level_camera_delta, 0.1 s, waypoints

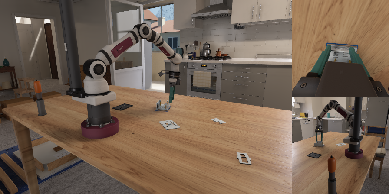R 147 315 1143, -10 99 4, -30 0 -95, 50. Camera 372, -1 25 97, 100 3 0

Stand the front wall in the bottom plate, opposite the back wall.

R494499501503500507496
